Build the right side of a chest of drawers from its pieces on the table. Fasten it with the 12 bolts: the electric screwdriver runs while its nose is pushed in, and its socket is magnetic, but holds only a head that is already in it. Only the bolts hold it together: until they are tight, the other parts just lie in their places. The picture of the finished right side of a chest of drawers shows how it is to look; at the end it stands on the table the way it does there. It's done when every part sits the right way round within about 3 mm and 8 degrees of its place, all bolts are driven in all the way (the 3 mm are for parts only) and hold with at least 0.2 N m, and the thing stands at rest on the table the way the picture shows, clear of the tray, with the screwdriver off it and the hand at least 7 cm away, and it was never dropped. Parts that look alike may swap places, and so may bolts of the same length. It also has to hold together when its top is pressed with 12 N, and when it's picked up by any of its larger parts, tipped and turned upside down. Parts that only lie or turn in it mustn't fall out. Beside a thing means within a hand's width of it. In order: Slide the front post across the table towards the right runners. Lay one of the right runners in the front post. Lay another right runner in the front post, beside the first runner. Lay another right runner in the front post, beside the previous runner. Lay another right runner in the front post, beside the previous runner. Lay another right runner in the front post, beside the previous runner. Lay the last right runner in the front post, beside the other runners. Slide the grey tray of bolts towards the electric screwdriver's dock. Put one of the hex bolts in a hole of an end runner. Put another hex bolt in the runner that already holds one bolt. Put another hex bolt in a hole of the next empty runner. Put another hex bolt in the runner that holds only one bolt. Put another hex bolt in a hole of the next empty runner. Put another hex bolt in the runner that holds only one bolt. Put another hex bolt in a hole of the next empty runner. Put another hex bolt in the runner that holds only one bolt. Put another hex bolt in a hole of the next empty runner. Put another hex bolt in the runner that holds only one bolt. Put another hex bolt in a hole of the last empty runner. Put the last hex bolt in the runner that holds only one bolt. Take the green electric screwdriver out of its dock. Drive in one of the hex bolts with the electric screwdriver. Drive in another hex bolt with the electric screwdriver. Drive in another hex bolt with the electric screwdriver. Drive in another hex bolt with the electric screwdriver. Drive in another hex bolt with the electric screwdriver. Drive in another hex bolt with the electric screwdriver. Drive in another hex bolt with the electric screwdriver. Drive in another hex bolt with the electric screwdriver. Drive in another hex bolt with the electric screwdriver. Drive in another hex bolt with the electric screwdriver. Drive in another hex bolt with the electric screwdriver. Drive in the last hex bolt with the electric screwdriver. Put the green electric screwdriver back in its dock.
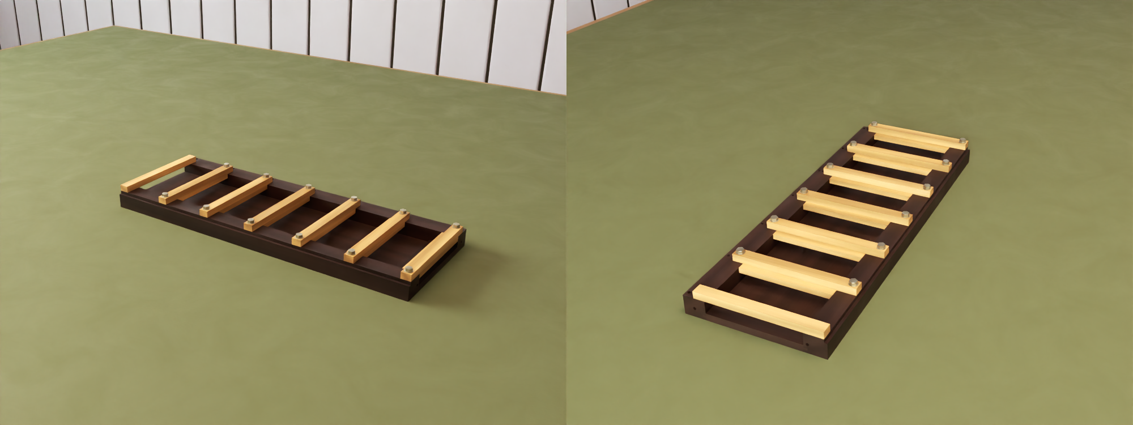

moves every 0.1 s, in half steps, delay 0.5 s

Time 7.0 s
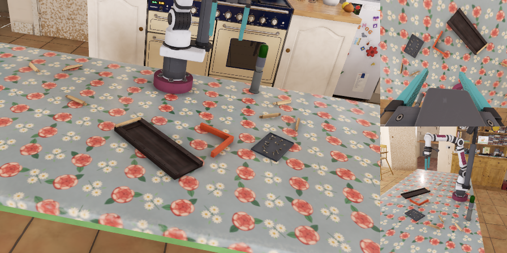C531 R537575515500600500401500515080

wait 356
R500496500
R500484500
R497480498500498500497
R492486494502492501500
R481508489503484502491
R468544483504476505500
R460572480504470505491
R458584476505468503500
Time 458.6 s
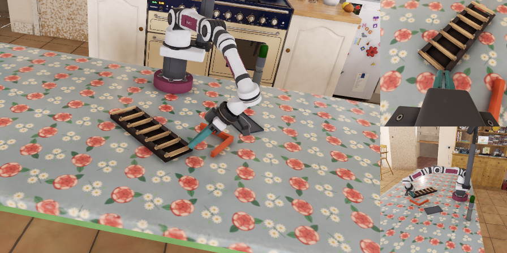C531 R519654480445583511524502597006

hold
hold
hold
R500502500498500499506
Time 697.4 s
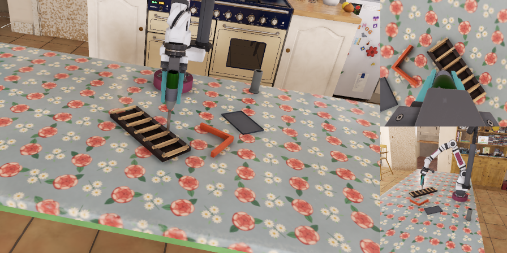C531 R500627497500597477400501502037

hold
hold
R499506502
hold
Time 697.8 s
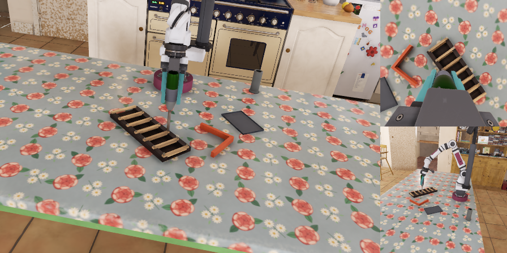C531 R501627497500597477400501502037

hold
hold
hold
hold
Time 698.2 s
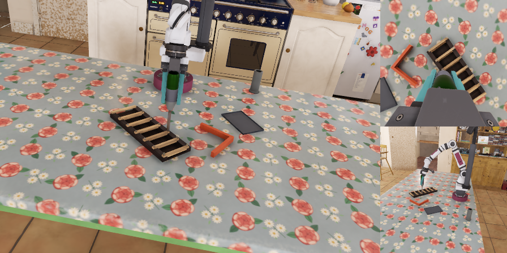C531 R501627497500597477400500502037

R500506500
hold
hold
hold
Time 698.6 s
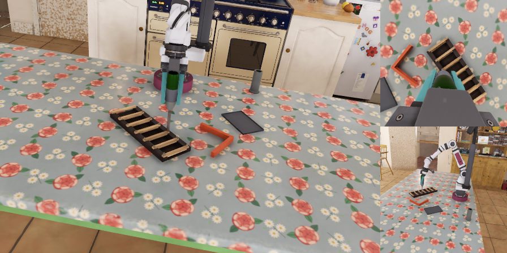C531 R501627497500597477400501502037

hold
hold
R499506502
hold
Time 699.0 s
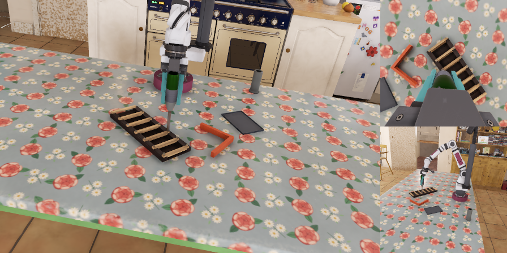C531 R501627496500597477400501502037

hold
hold
R502506501
hold
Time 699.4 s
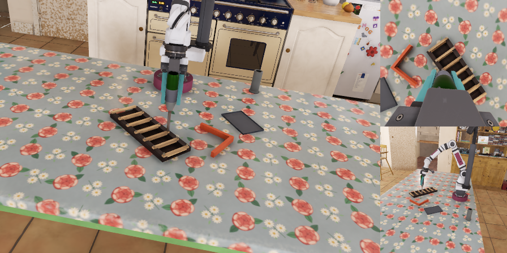C531 R501628496500597477400501502037

hold
R499506502
hold
hold
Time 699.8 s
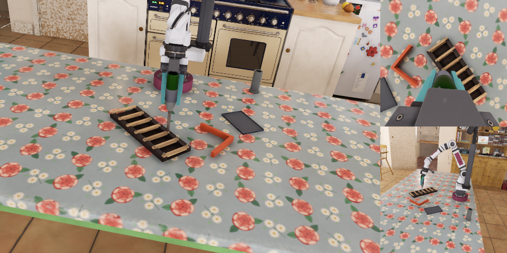C531 R500628497500597477400501502037

hold
hold
hold
hold
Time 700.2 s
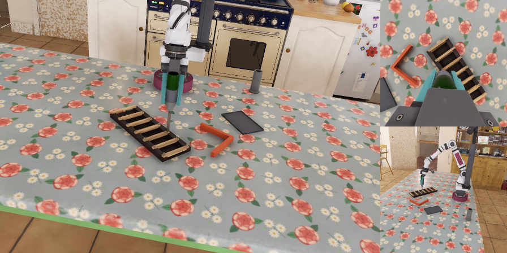C531 R501628497500597477400500502037

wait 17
R500504500
R500500500502500501500
R504496498503500502500
R508496491507500507500
R511498488510500510500
R513498485512500508500
R512500482512500508500
R511500483512500511500
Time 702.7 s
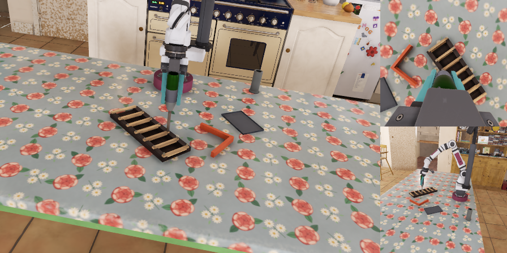C531 R501627496500597478400500502037

R512500486511498512500
R512502486509498511500
R513504485512500511500
R510504485514500512500
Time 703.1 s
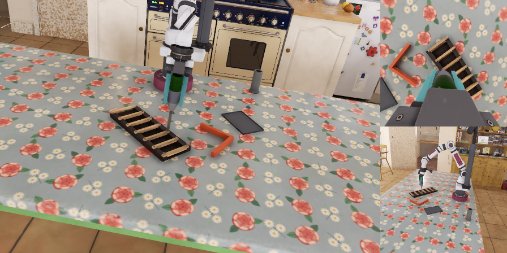C531 R503627494492599488400492502037

R510504485512500511500
R510504485512498511500
R511504488512498511500
R510502490509500508500
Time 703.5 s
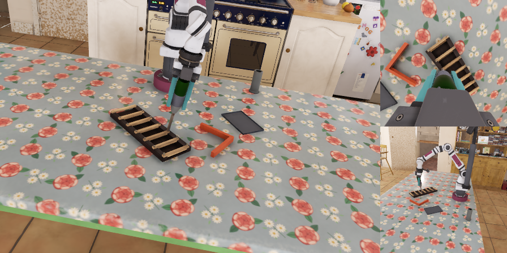C531 R505628491483598498401483500037

R506492492507500507500
R503478495505500506500
R501468498502498501500
R501462498496496495500
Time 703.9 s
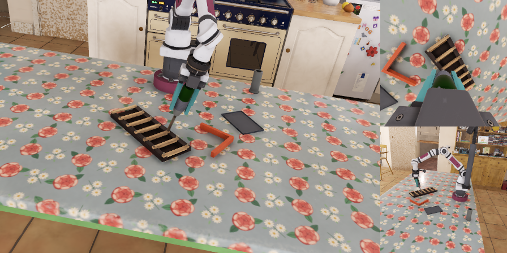C531 R508629488474596509404474497037

R501466498491494489500
R501476496486492481500
R501484496481492478500
R501486496479496478500
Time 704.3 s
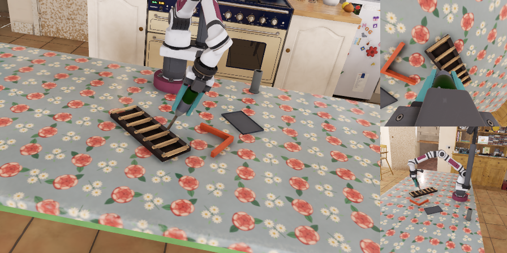C531 R509627487469594514405469496037

R499486497476498479500
R499488497476498479500
R501494498478500483500
R500500500480502487500
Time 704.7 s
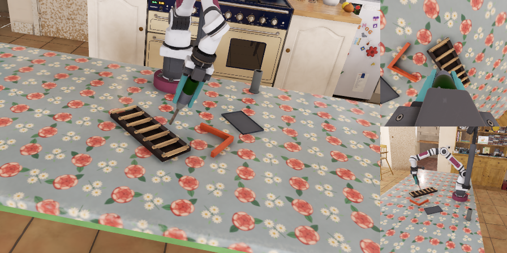C531 R509621486479598504402479493037

R500508500485502490500
R500516500
R499516502
hold
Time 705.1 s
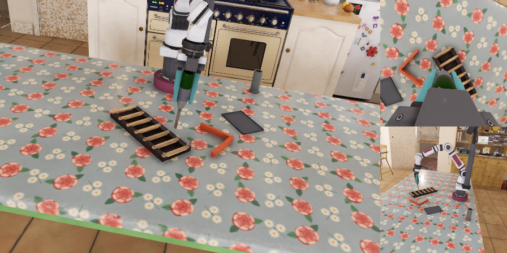C531 R509619485495599486400494493037

hold
hold
hold
hold
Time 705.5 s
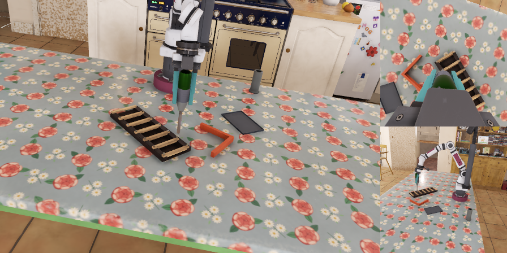C531 R509622485501597477400500495037

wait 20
R501500503
R500502507
R498504511
R498504511
R500506507
R499506504
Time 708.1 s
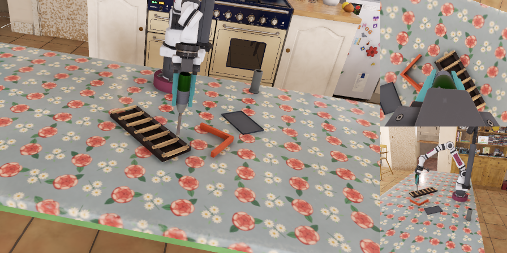C531 R509622485501597477400500495037

R499504502
R500502500
R501502498
R501502498
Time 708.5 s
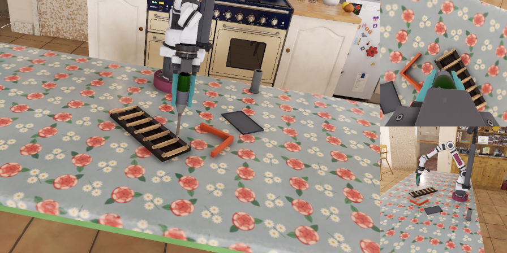C531 R509624487501597477400500495037

hold
R501500498
R501500498
R501502498
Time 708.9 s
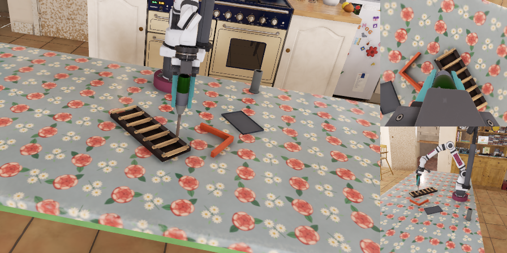C531 R509625487501597477400500495037

hold
R501504498
hold
R501504498
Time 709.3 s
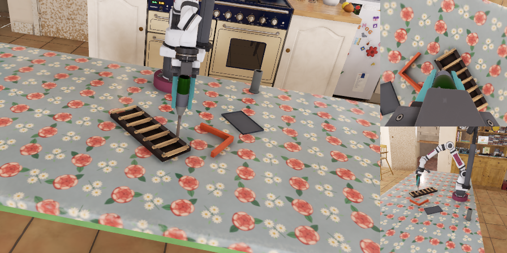C531 R509626487501597478400500495037

hold
R500506500
hold
R501506498
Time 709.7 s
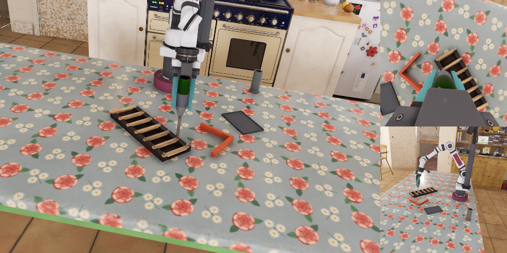C531 R509626487501598478400499495037

R501506498
hold
hold
hold
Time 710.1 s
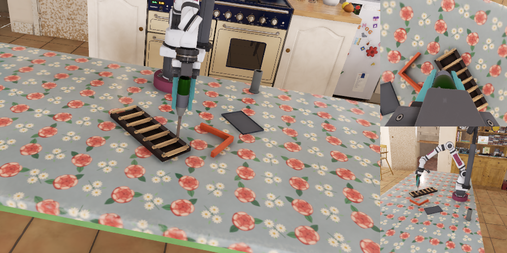C531 R509626487501597478400499495037

R500506500
hold
hold
hold
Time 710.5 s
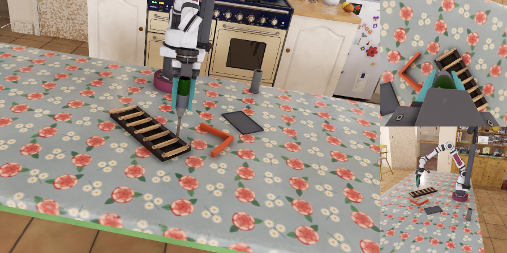C531 R509626487500598478400499495037

hold
hold
hold
hold
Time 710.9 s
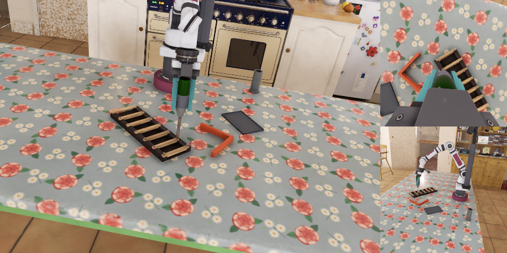C531 R509626487501597478400499495037

hold
hold
hold
hold
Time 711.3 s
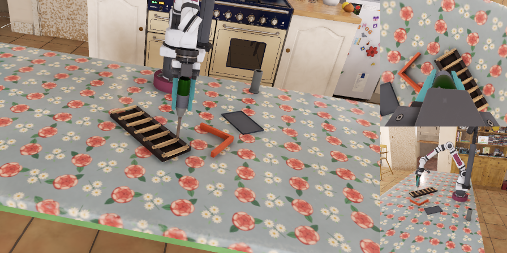C531 R509627487501597478400499495037

hold
hold
hold
hold
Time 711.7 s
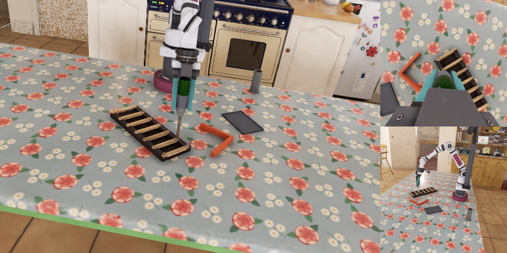C531 R509627487501597478400499495037

hold
hold
hold
hold
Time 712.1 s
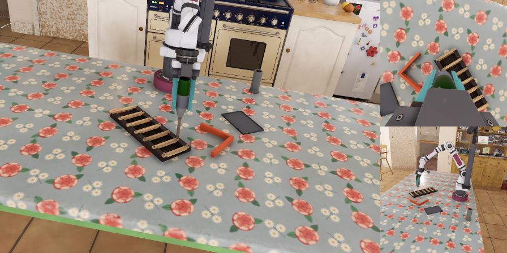C531 R509627487501597478400499495037

R500506500
hold
R499506502
hold
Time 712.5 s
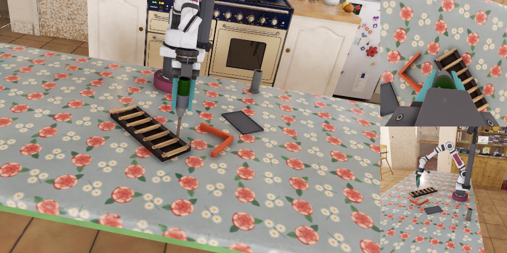C531 R509627487501597478400499495037

R500506500
hold
hold
hold
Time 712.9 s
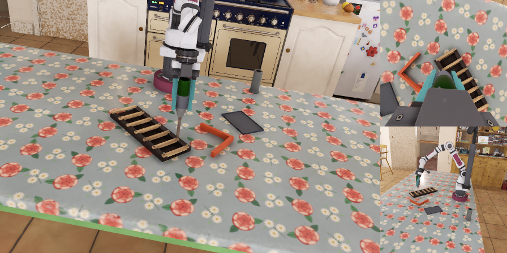C531 R509627487501597478400500494037

hold
hold
R500506500
hold
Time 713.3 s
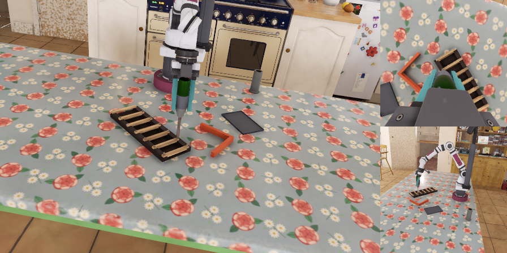C531 R509627487501597478400500494037

hold
R499506502
hold
R500506500
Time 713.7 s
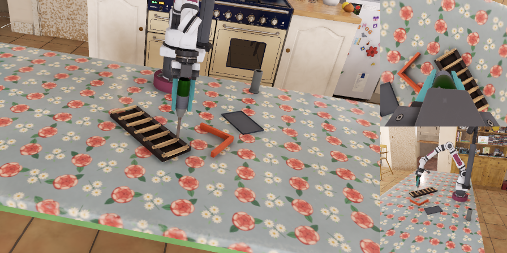C531 R509627487501597478400500494037

hold
hold
hold
hold
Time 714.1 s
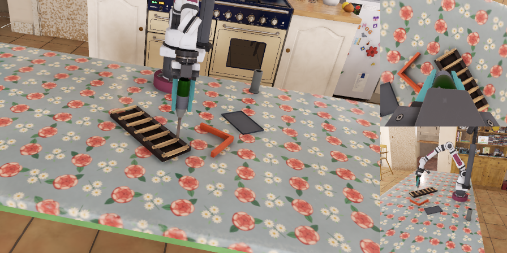C531 R509627487501597477400500494037

R500506500
hold
R500506500
hold
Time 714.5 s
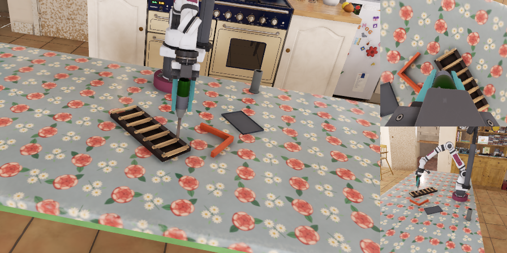C531 R509627487501597478400500494037

R499506502
hold
R500508500
hold
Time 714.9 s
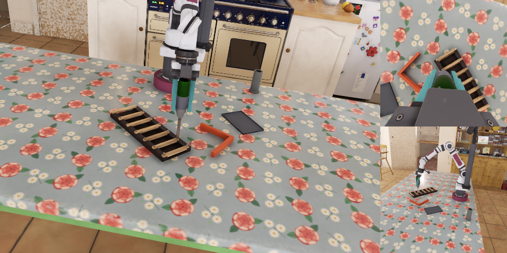C531 R509628487501597478400500494037

hold
hold
hold
hold
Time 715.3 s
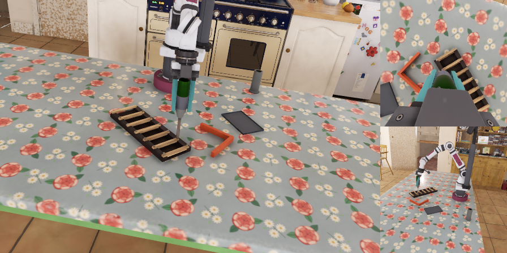C531 R509628487501597477400500494037

hold
hold
hold
hold
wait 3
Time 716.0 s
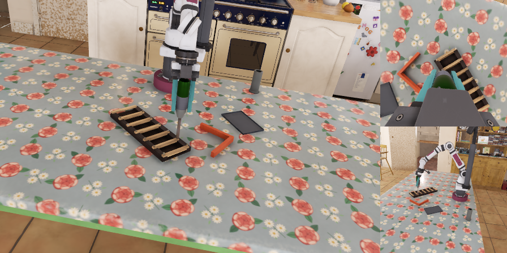C531 R509628487501597478400500494037

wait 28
R500502500
R500496500
R504496493503500502500
R510498490507500507500
R512498486510500510500
R513500485512500508500
R513500485513500509500
R513500485512500511500
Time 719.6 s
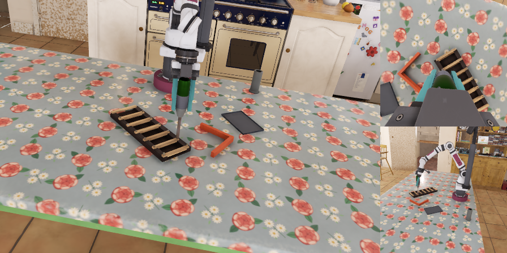C531 R509627486500598479400499495037

R513502485511498512500
R511504483512498511500
R510504485512500511500
R510504485514500512500
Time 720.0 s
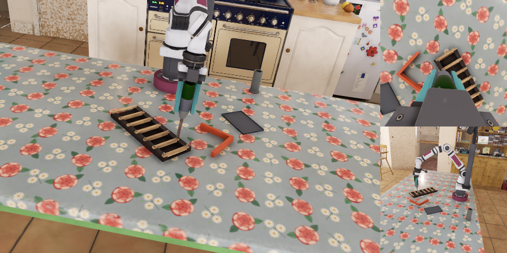C531 R512627483491599490401491494037

R512504486514500512500
R512506486512500511500
R508502488510498510500
R506496492509498508500
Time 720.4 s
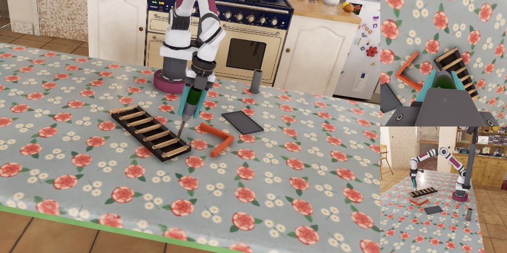C531 R514628480482598501402482492037

R505484496505500506500
R504472498503500502500
R502464497499496497500
R502464497494492491500
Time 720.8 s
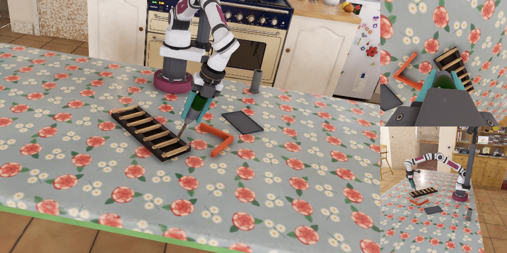C531 R516629478473596511404475490037

R505472496487488487500
R505480496482488480500
R502484497479492478500
R499486497479496478500
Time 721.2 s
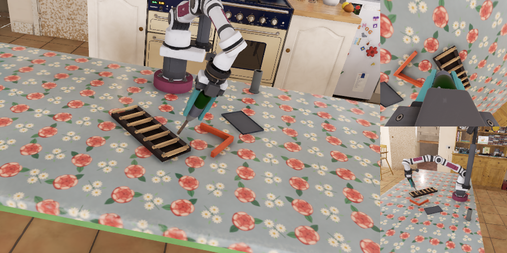C531 R517624477472595513404473488037

R497488498476502479500
R496490499477506480500
R496496502481506482500
R496504502485506487500
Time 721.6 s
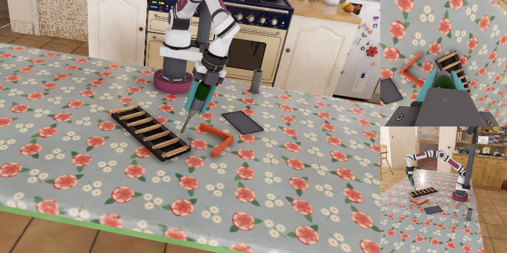C531 R518620476484599498403484483037

R497514501490504493500
R500518500
R500510500
R500502500
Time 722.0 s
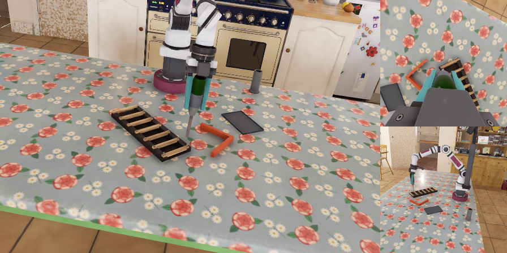C531 R518619475500598482401497487037

hold
hold
hold
hold
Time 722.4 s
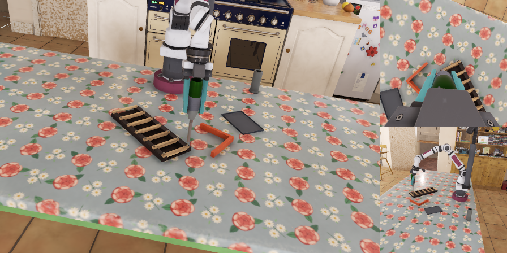C531 R517622475502597477401500489037

hold
hold
hold
hold
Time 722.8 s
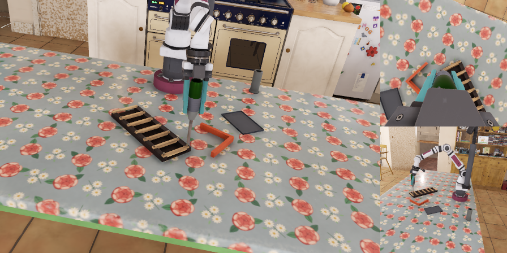C531 R517622475502597477401500489037

hold
hold
hold
hold
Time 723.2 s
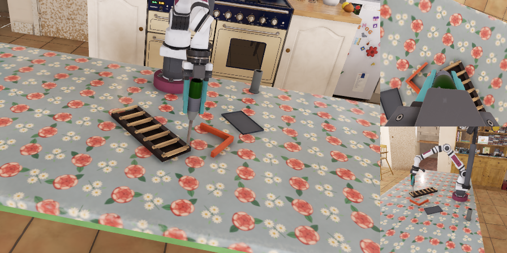C531 R517622475502597477401500489037

hold
hold
hold
hold
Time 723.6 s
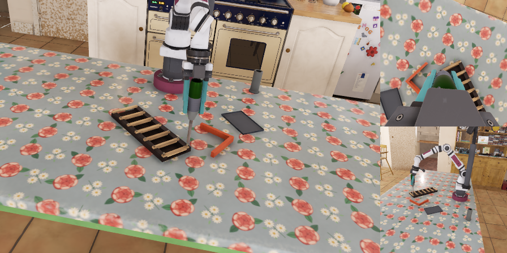C531 R517622475502597477401500489037

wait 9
R501498503
R500502507
R499504509
R499506509
R498506506
R499504502
R500504500
hold
